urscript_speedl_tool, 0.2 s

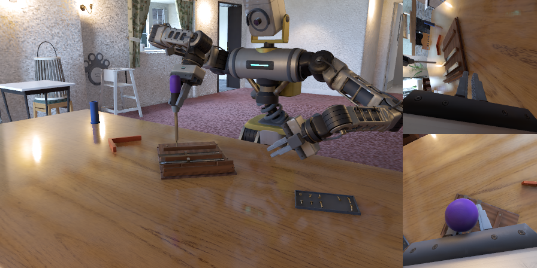R -80 182 1066, -37 87 -34, -66 0 75, 29. L 212 310 964, -65 57 51, 50 82 -29, 10. Base. Camera 1151, 0 26 97, 100 0 0

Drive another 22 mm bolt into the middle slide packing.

speedl(in_tool([0.034, 0.067, 0.072, 0.00, 0.00, 0.00]), a=5) # right
rq_move(255) # right
speedl(in_tool([-0.014, 0.066, -0.064, -0.45, 0.01, 1.26]), a=5) # left
rq_move(232) # left
set_base([0.000, 0.000, 0.00])
